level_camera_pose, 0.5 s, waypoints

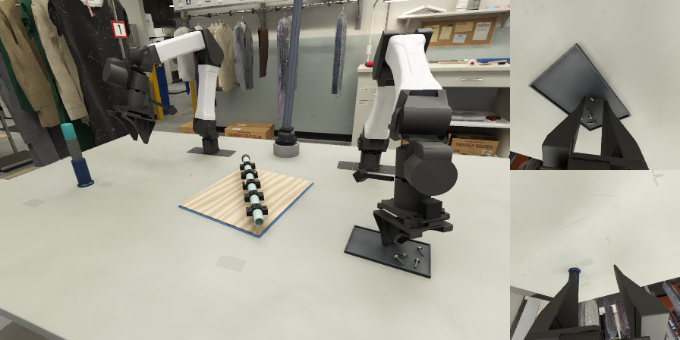R -383 254 859, -26 91 -32, 77 0 -63, 61. L 261 364 448, 4 99 -16, 98 0 22, 31. Camera 381, -2 41 91, 100 4 0
R404564465474591468577500437061 L565591362504599484598500522031

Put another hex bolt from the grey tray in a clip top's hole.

L565590363504599485598499522026
